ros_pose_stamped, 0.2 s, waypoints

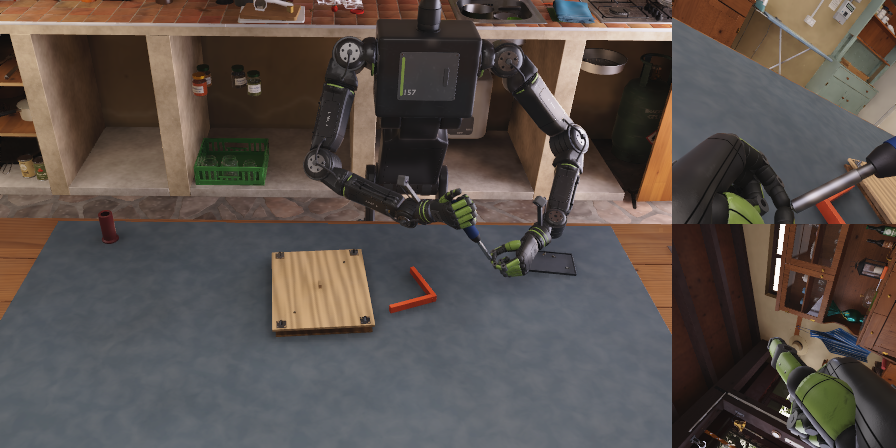R 484 103 295, 0 87 49, 99 -8 15, 0, tips 65 95 80, 22 42 66, 5 42 71, -12 39 72, -29 44 70. L 477 155 79, 2 -95 -33, -100 -3 2, 0, tips 18 -39 106, 19 -52 108, 7 -43 72, -10 -41 64, -22 -39 57. Base. Camera 1916 -252 1201, -82 0 -57, 0 100 1
right_pose: {position: {x: 0.4836, y: 0.1026, z: 0.2949}, orientation: {x: -0.325, y: -0.385, z: -0.661, w: 0.557}}
right_gripper: {position: 0.0000}
right_thumb: {thumb_x: 0.0650, thumb_y: 0.0951, thumb_z: 0.0801}
right_index: {index_x: 0.0223, index_y: 0.0419, index_z: 0.0663}
right_middle: {middle_x: 0.0048, middle_y: 0.0419, middle_z: 0.0707}
right_ring: {ring_x: -0.0119, ring_y: 0.0393, ring_z: 0.0718}
right_little: {little_x: -0.0289, little_y: 0.0442, little_z: 0.0702}
left_pose: {position: {x: 0.4775, y: 0.1553, z: 0.0795}, orientation: {x: 0.588, y: -0.563, z: 0.409, w: 0.412}}
left_gripper: {position: 0.0000}
left_thumb: {thumb_x: 0.0178, thumb_y: -0.0390, thumb_z: 0.1059}
left_index: {index_x: 0.0191, index_y: -0.0521, index_z: 0.1077}
left_middle: {middle_x: 0.0066, middle_y: -0.0433, middle_z: 0.0717}
left_ring: {ring_x: -0.0096, ring_y: -0.0408, ring_z: 0.0637}
left_little: {little_x: -0.0216, little_y: -0.0393, little_z: 0.0571}
base: {forward: 0.0000, left: 0.0000, turn_left: 0.000}

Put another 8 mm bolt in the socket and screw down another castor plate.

right_pose: {position: {x: 0.4832, y: 0.1030, z: 0.2960}, orientation: {x: -0.324, y: -0.383, z: -0.661, w: 0.558}}
right_thumb: {thumb_x: 0.0644, thumb_y: 0.0954, thumb_z: 0.0793}
right_index: {index_x: 0.0223, index_y: 0.0424, index_z: 0.0628}
right_middle: {middle_x: 0.0050, middle_y: 0.0428, middle_z: 0.0657}
right_ring: {ring_x: -0.0113, ring_y: 0.0402, ring_z: 0.0675}
right_little: {little_x: -0.0289, little_y: 0.0439, little_z: 0.0688}
left_pose: {position: {x: 0.4775, y: 0.1567, z: 0.0810}, orientation: {x: 0.588, y: -0.565, z: 0.404, w: 0.415}}
left_thumb: {thumb_x: 0.0179, thumb_y: -0.0398, thumb_z: 0.1056}
left_index: {index_x: 0.0192, index_y: -0.0521, index_z: 0.1071}
left_middle: {middle_x: 0.0065, middle_y: -0.0435, middle_z: 0.0719}
left_ring: {ring_x: -0.0096, ring_y: -0.0409, ring_z: 0.0639}
left_little: {little_x: -0.0210, little_y: -0.0393, little_z: 0.0569}
base: {forward: -0.0001, left: 0.0000, turn_left: 0.000}
